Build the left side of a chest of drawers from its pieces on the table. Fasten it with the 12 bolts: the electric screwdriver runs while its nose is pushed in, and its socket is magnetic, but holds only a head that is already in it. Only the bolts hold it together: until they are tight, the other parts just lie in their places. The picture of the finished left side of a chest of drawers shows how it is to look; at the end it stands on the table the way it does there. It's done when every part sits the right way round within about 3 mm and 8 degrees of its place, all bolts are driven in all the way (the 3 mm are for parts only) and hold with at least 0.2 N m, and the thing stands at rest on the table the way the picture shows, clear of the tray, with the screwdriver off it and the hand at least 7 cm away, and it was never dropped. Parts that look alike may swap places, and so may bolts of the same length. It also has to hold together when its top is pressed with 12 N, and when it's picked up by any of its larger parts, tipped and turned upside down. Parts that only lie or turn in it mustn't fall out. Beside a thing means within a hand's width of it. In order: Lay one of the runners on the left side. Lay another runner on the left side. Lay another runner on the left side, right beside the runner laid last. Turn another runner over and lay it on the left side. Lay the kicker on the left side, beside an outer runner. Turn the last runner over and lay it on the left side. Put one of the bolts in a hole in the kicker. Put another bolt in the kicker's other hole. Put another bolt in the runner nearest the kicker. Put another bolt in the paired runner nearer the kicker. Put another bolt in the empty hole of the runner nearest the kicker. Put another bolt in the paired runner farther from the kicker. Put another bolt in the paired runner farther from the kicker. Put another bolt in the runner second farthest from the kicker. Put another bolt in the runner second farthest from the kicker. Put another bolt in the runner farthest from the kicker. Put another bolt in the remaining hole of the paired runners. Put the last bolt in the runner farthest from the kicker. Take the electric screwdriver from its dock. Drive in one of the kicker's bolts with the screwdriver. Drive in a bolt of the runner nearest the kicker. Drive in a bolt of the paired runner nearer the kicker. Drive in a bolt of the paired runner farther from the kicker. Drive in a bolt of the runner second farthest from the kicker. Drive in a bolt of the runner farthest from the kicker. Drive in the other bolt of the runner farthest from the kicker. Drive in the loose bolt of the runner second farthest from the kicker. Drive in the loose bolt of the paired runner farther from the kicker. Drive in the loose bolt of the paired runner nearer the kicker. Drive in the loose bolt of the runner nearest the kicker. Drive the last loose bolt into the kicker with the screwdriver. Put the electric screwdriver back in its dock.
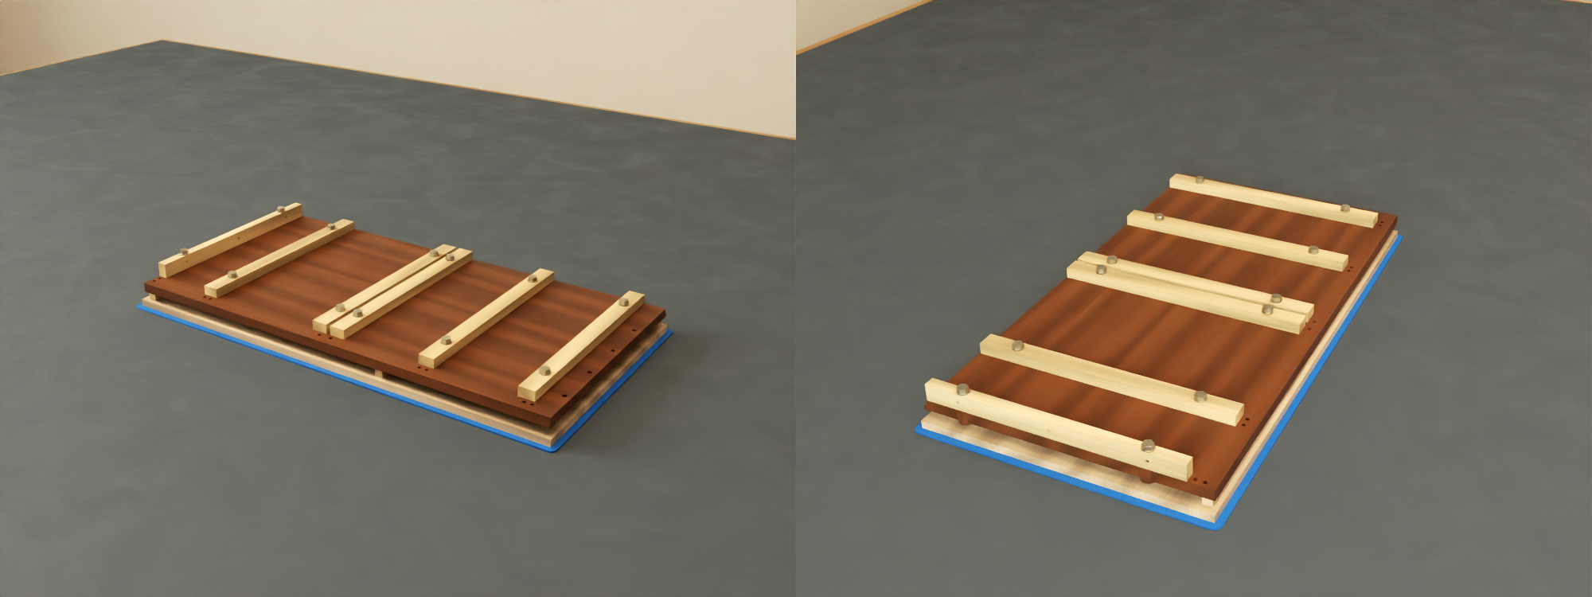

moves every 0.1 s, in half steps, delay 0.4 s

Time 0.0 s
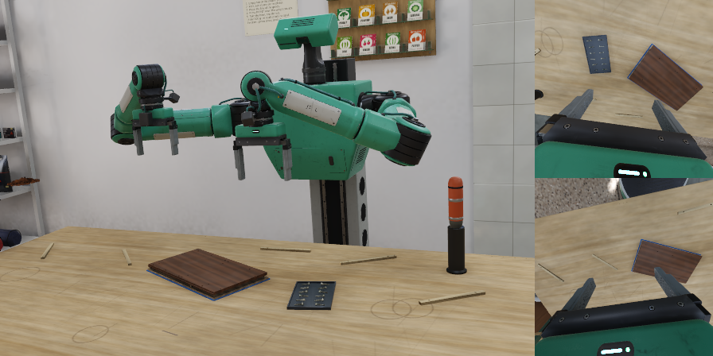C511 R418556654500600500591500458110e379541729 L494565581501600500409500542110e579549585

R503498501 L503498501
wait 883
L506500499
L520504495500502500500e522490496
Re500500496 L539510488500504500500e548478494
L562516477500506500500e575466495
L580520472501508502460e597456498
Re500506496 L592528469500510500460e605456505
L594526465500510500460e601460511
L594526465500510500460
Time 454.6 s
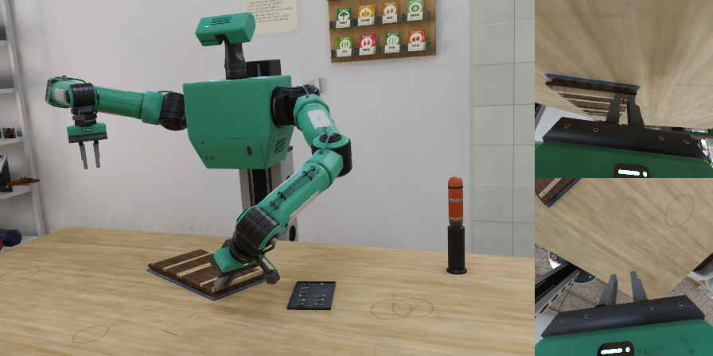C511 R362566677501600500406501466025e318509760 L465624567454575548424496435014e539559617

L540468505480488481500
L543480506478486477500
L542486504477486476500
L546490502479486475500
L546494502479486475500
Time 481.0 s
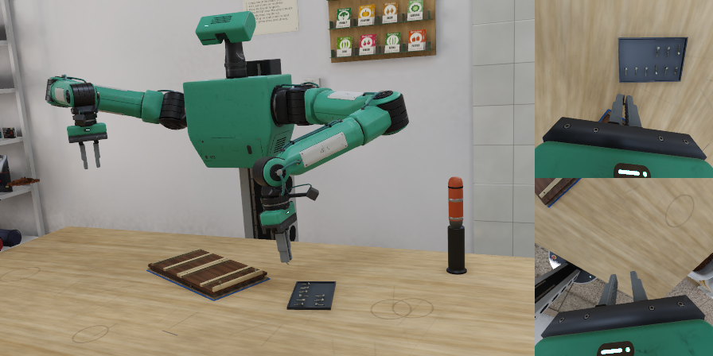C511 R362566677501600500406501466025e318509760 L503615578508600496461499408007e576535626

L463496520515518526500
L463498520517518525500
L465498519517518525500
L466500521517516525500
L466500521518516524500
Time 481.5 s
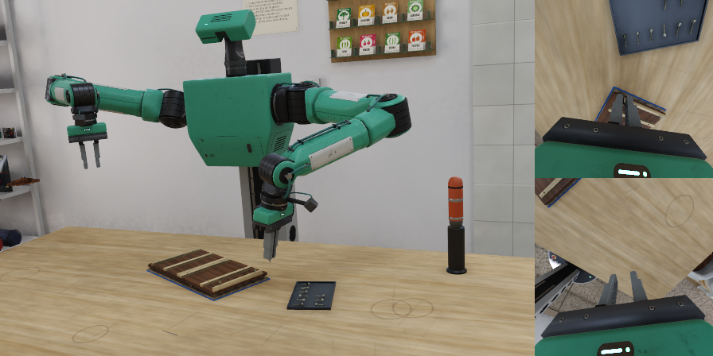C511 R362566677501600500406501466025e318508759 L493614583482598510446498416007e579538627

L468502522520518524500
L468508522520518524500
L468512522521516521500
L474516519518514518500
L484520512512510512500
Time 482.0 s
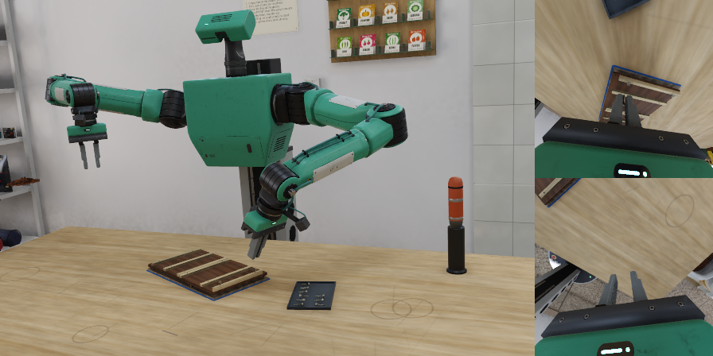C511 R362566677501600500406501466025e318508760 L483615588463588531433498425007e576544626

L491516509508506507500
hold
L501500502
hold
hold
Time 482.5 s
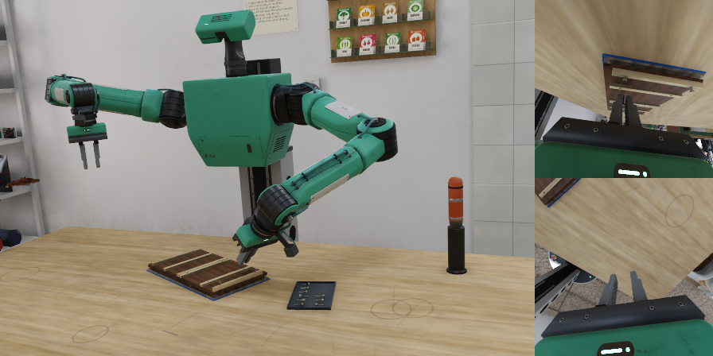C511 R362566677501600500406501466025e318508760 L476619592455574549425498434007e570552625

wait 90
L502500504
L505504506499500498500e499494498
L509506509498500496500
L506506508
L505508506499500498500
L504508505
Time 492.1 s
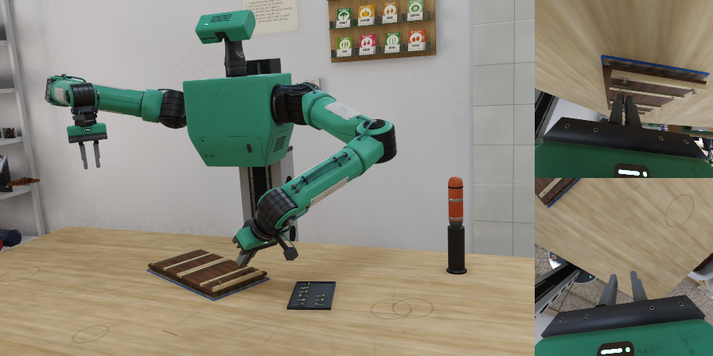C511 R362566677501600500406501466025e318508760 L476620593454574550424498435007e569553624

L502504504
hold
hold
hold
hold
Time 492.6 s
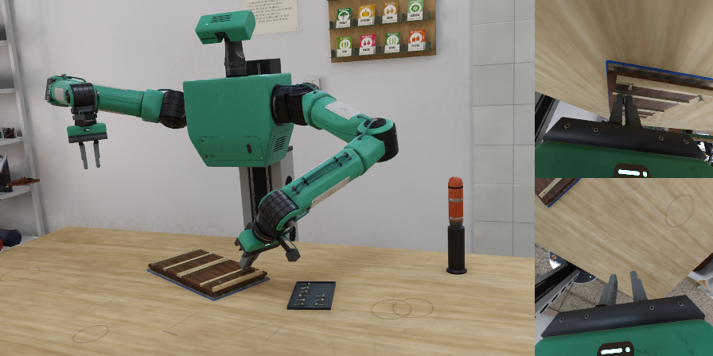C511 R362566677501600500406501466025e318508760 L477622594456575549424499435007e570553625

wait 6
L501500502
L501502502
L500504500
L500506500501500502500
L501504502
L501502502
L501500502500500500515
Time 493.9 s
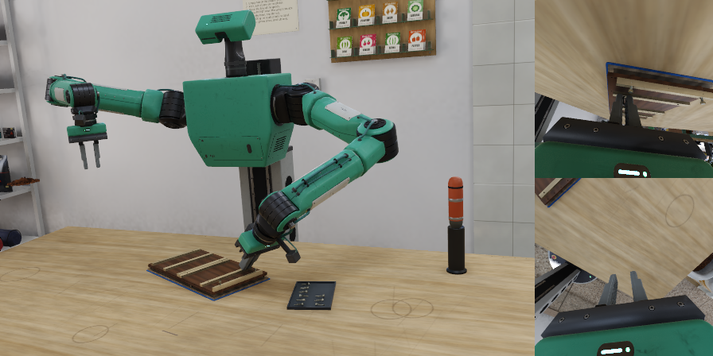C511 R362566677501600500406501466025e318508760 L477623594456575549424499435007e570553625

L499498503500500500507
hold
L501498502
hold
hold
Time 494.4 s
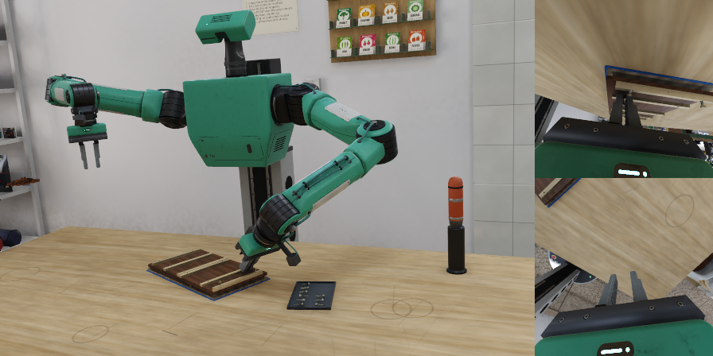C511 R362566677501600500406501466025e318508760 L477624594455574550424498435007e569554625

hold
hold
hold
hold
hold
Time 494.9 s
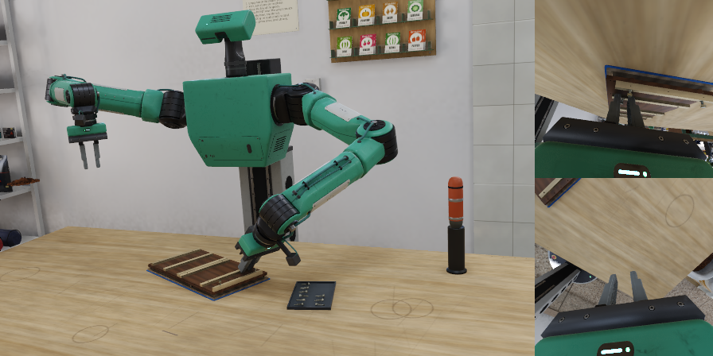C511 R362566677501600500406501466025e318508760 L477624594455574550424498435014e569554625

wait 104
L503494501
L505480497499500498500
L509466491496496495500
L512460483488492490500
L516464479483488484500
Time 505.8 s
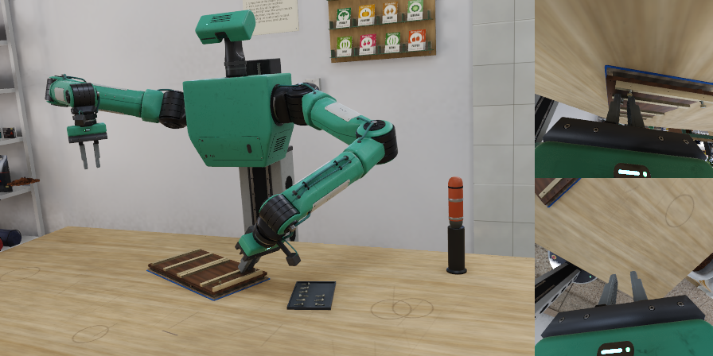C511 R362566677501600500406501466025e318508760 L477624594455574550424498435014e569554625

L516472474481486480500
L519482471481484478500
L522490472480484476500
L522494472480484476500e497470495
L522494472480484476500
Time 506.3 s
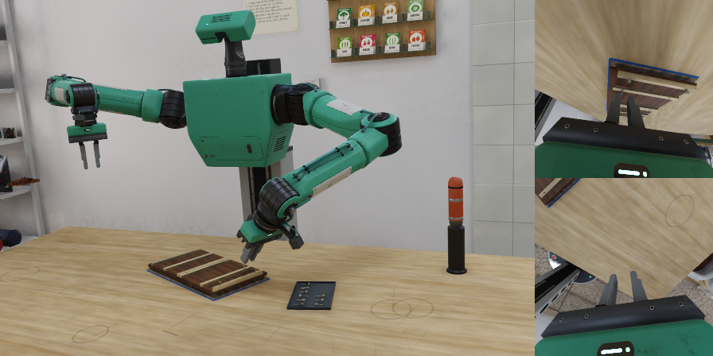C511 R362566677501600500406501466025e318508760 L480617591459581541428499431014e573548625

L522494472482484476500
L523498473482486473500
L523498473482486473500
L523500473483484475500
L524500473483484475500
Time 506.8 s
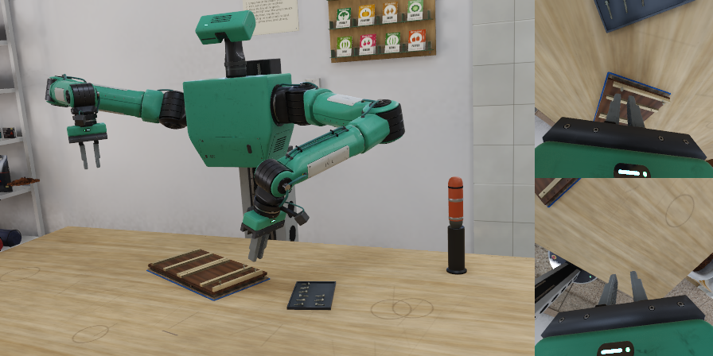C511 R362566677501600501406501466025e318508760 L485614582474595519439499420014e574540625

L525502474484484472500
L525500474486484471500
L526502476488484470500e461486483
L524504477488484470500
L525504474488484470500
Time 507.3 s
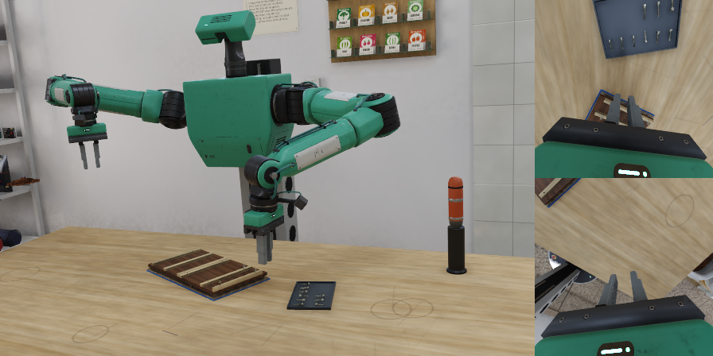C511 R362566677501600500406501466025e318508760 L492614574497600501452500412014e570536623

L526506476491484471500
L527506478491484471500
L527508478492486470500
L527510478492486470500
L528514480491484469500
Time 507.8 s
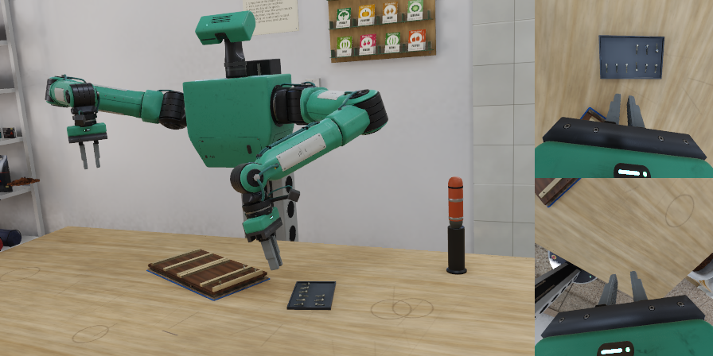C511 R362566677501600500406501466025e318508760 L499616566525596491466500406014e560533619

L528520480493484468500
L524526482496486473500e437524493
L519526489497492484500
L513520494498496492500
L506512499
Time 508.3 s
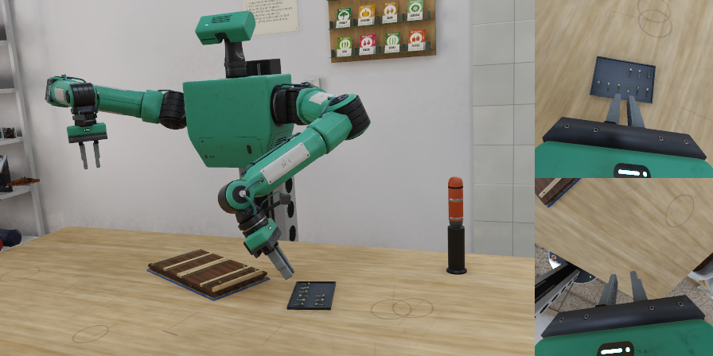C511 R362566677501600500406501466025e318508760 L505618560550586490479500402014e548536615

hold
hold
hold
hold
hold
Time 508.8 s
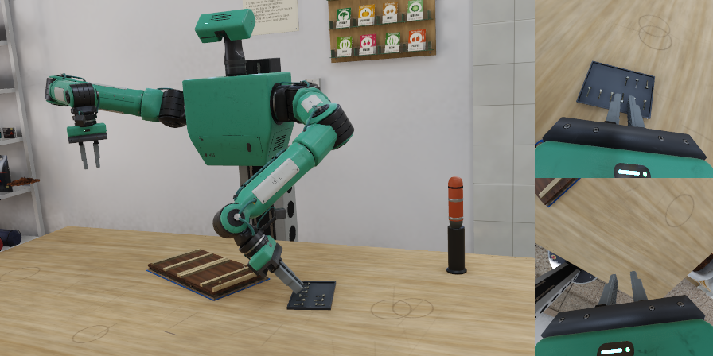C511 R362566677501600500406501466025e318507760 L510625556565575493489501401014e538540614

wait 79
L508506503499506498500
L512514503499510498500
L510514502
L507510501
hold
hold
L501498502498502501487
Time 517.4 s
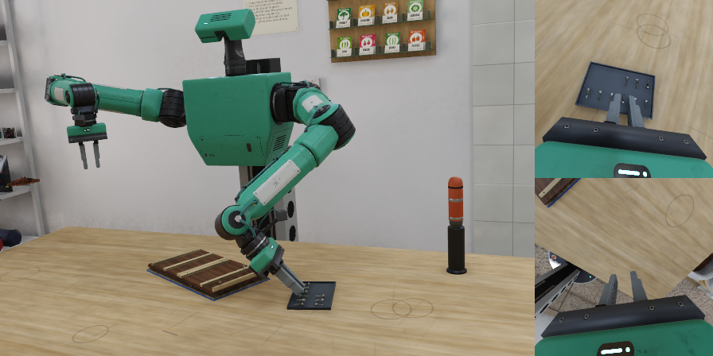C511 R362566677501600500406501466025e318507760 L511627557565575490484500401014e539541615

L501498502
L501498502500500500500
hold
hold
hold
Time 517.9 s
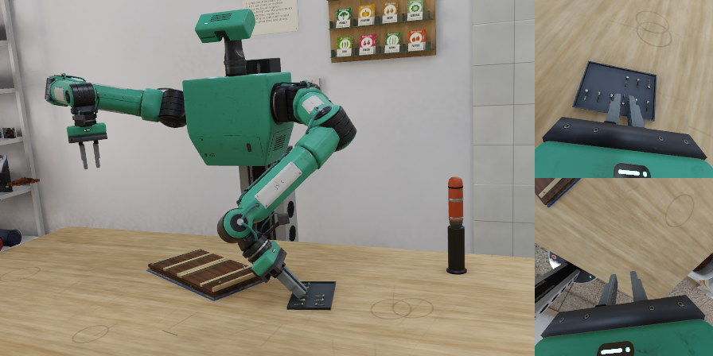C511 R362566677501600500406501466025e318507760 L512628556565575489483500401012e540542615

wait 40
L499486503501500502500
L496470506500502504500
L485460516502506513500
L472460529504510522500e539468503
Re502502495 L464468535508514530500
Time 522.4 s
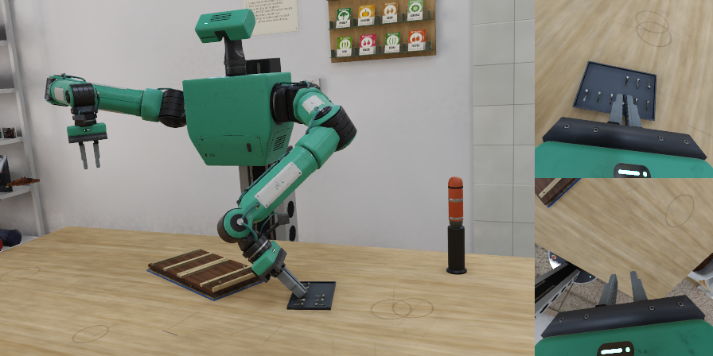C511 R362566677501600500406501466025e318507760 L512628557565575489483500401007e540542615

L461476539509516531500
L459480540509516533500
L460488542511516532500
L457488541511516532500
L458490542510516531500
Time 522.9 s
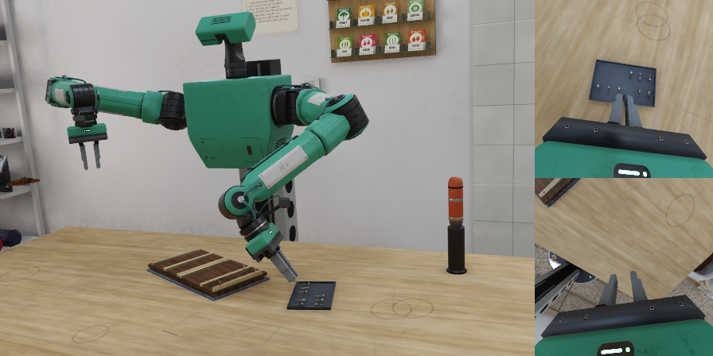C511 R362566678501600501406501466025e318508760 L506620562552585487476500403007e549534616

L458492542512516530500
L458492542513516531500
L461494543515516531500
L462494545517516530500
L459496544517516530500e517512507
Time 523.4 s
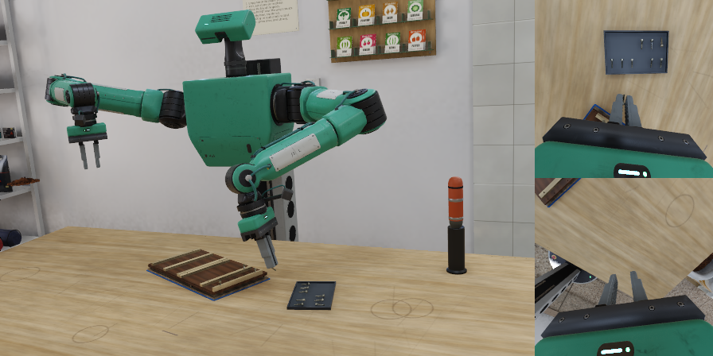C511 R362566677501600501406501466025e318508760 L495616572525596489462499407007e561533619

L459496544517516530500
L461494543518516529500
L461496543518516529500
L462500545519516526500
L462500545521516525500
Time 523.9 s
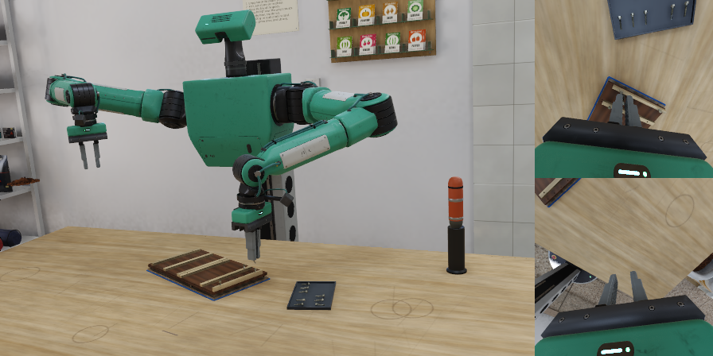C511 R362566677501600500406501466025e318508760 L483615585493600503447498415007e569536622

L462500545521516525500e493524499
L463504547521516525500
L463508547523516524500
L465512546523514524500
L473518535519512520500
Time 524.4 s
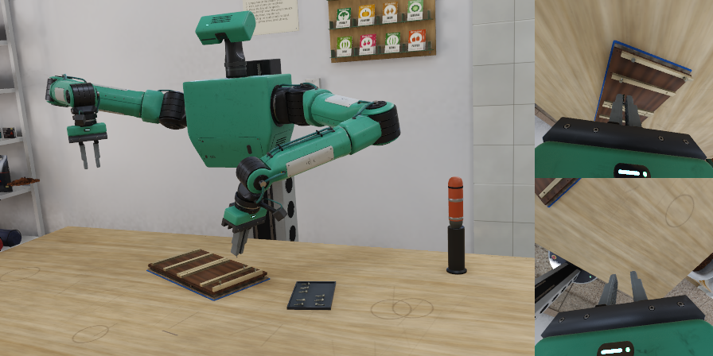C511 R362566677501600500406501466025e318508760 L473614596472594521436498423007e571542623

L483522524512508512500
L491516513507504505500
hold
hold
hold
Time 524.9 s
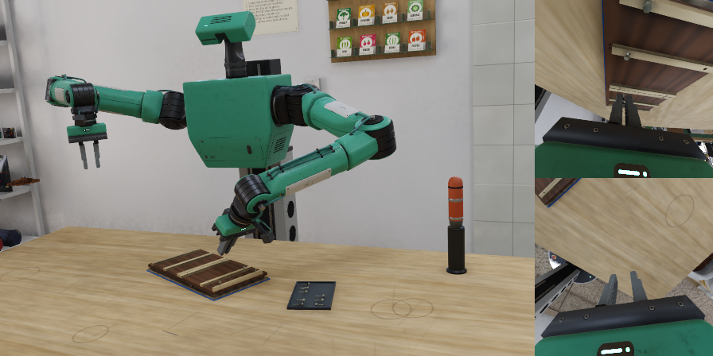C511 R362566677501600500406501466025e318508760 L462617608456577546425497433007e568552623

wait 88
L502500504
L503502507498500501500
L507506510496500500500
L507508510
L506508508
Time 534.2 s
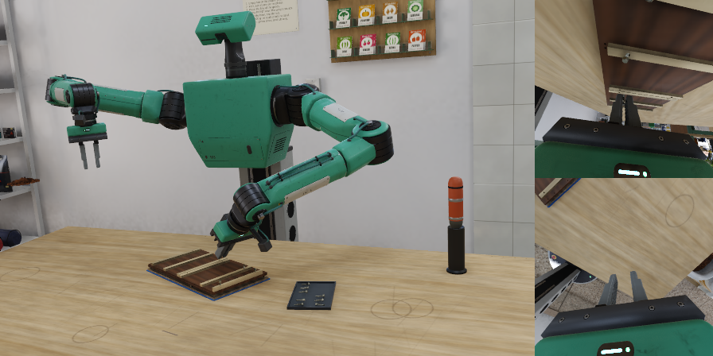C511 R362566677501600500406501466025e318508760 L461620610455574549424497435007e566554623

L504508505
L501504502
hold
hold
hold
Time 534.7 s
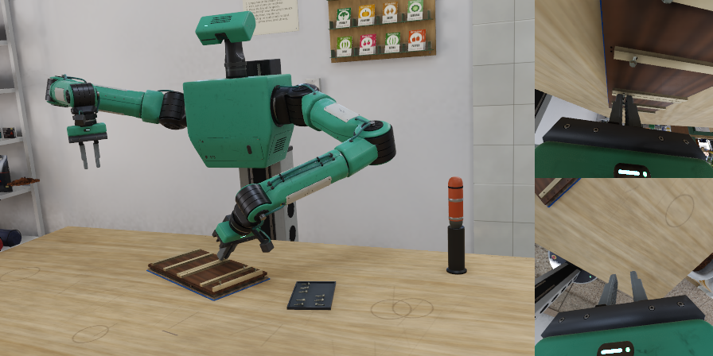C511 R362566677501600500406501466025e318508760 L462622612455575548424496435007e568554624

L501498502498500501500
hold
hold
hold
hold
hold
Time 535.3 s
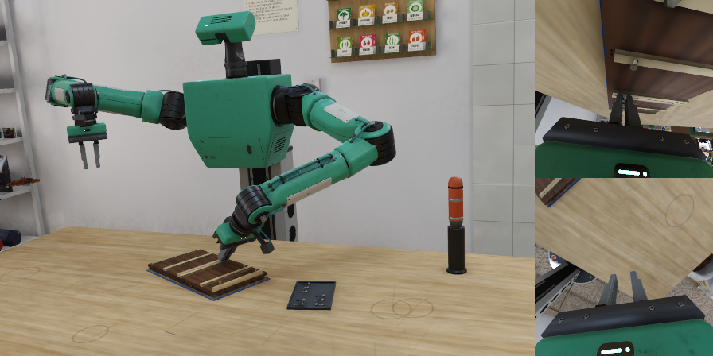C511 R362566677501600500406501466025e318508760 L462622612455575548424496435007e568555624

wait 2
L503502501
L503504501
L501506502
L501506502502500499500
L503504501
hold
L502498504500500500514
L501498502500500500507
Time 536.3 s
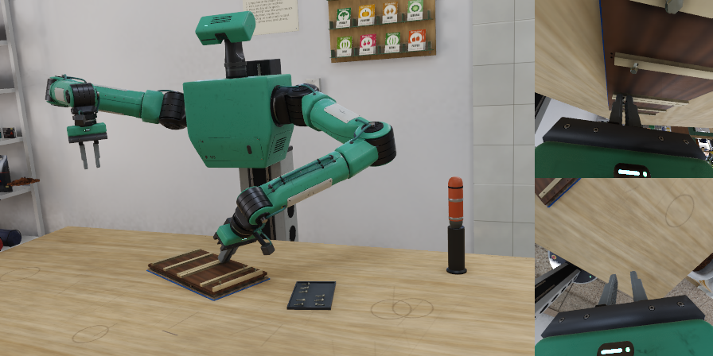C511 R362566677501600500406501466025e318508760 L462623612454575548424495435007e568555624

hold
hold
hold
hold
hold
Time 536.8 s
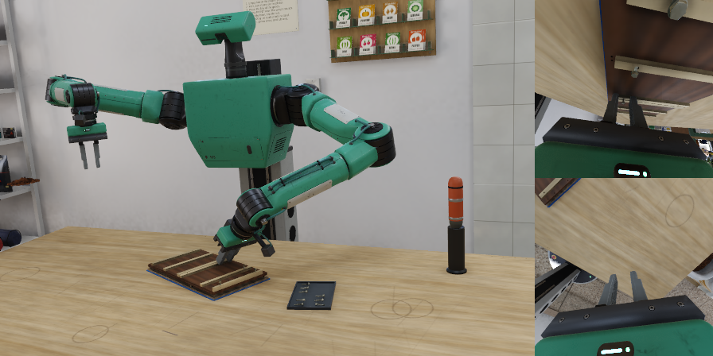C511 R362566677501600500406501466025e318508760 L462624612455575548424496435017e568555624

hold
hold
hold
hold
hold
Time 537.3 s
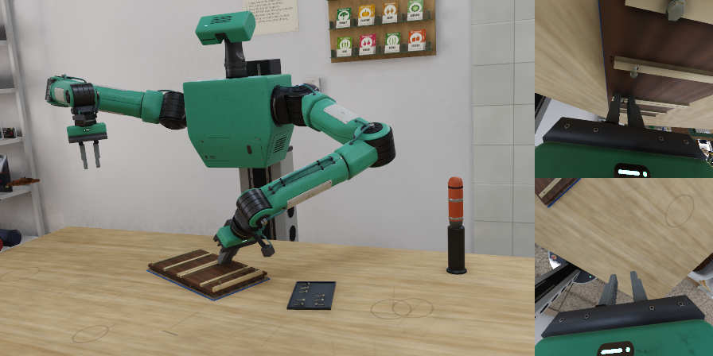C511 R362566677501600500406501466025e318508760 L462624612455575548424496435014e568556624

hold
hold
hold
hold
hold
